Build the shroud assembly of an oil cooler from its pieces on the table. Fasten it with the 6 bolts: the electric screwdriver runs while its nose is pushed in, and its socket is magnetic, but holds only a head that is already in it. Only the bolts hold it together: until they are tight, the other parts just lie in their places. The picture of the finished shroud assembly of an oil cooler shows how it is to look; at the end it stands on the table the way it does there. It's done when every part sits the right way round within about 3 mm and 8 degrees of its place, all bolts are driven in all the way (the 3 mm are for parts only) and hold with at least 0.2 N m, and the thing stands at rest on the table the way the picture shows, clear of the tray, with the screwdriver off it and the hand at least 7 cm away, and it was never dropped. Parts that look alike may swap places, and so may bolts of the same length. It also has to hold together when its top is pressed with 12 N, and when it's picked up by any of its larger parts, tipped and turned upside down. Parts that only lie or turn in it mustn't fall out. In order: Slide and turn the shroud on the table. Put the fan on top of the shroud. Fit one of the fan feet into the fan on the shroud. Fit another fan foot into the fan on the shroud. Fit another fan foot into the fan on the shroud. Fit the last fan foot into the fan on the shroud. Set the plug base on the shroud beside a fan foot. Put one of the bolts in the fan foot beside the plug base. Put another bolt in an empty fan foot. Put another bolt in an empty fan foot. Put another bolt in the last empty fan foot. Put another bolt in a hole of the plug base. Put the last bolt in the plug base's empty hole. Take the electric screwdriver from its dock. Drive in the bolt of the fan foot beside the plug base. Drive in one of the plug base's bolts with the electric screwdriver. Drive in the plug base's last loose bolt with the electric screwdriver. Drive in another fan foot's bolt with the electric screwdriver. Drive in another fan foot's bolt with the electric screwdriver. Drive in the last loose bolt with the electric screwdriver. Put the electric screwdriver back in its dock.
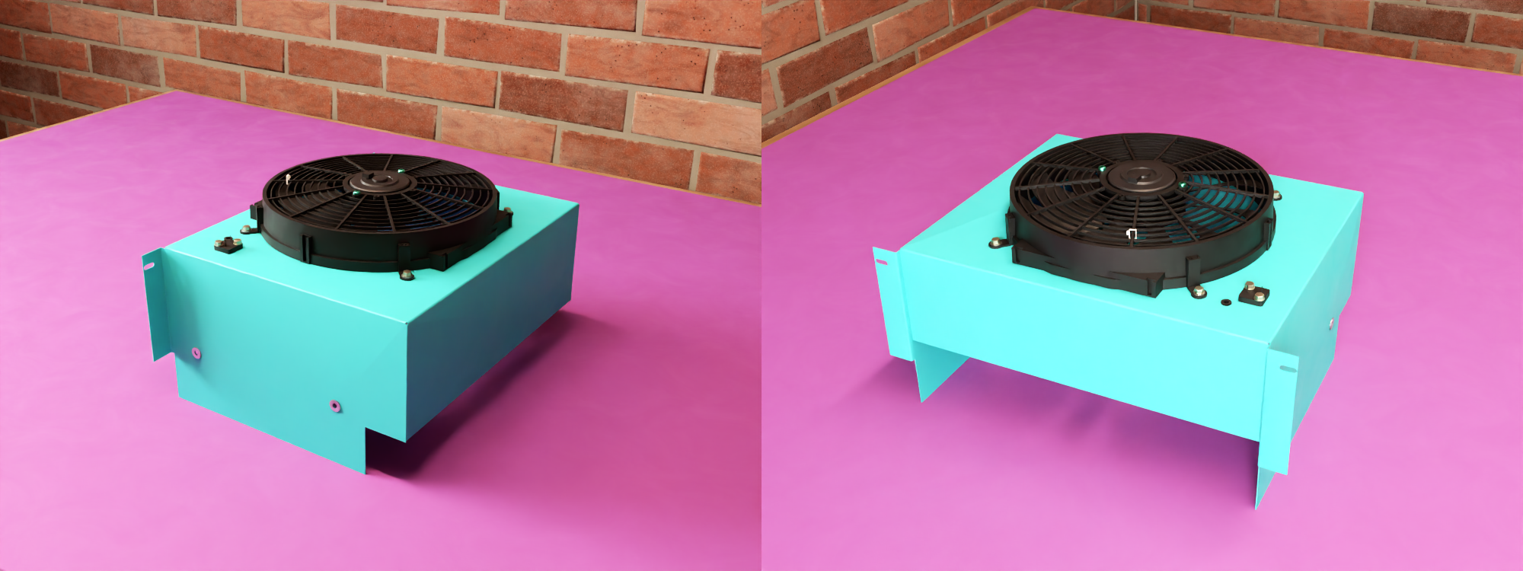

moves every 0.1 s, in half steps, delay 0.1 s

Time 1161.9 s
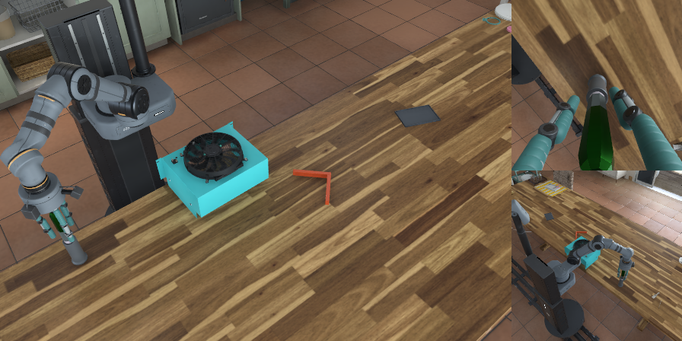C546 R348766451500600501573501431053e367674504

R500518502
hold
R500502500
hold
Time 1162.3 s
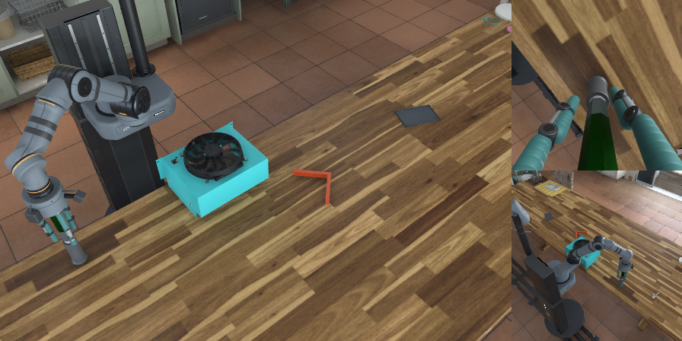C546 R348770451500600500573500431053e367676503

R500500500500500500460
R500500500500500500460
R500500500500500500460
R500500500500500500460
hold
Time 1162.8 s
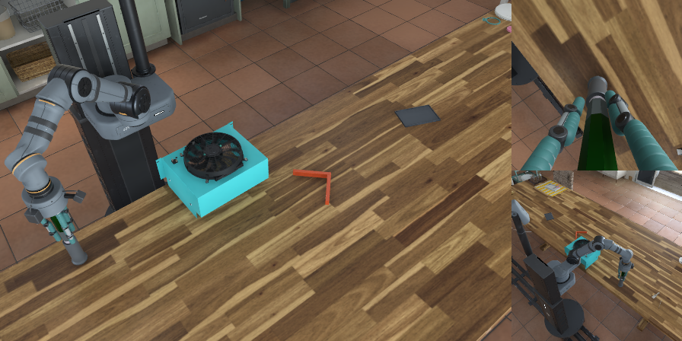C546 R348770451500600500573500431032e367676503

hold
hold
hold
hold
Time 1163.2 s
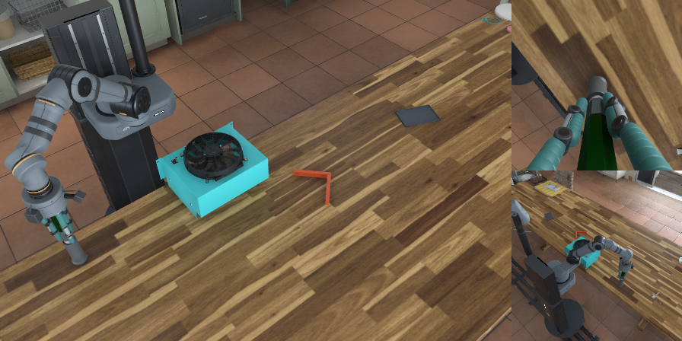C546 R347770451500600500573500431028e367676503

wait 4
R500498500
R500490500
R500474500e502480498
R500458500e502460498
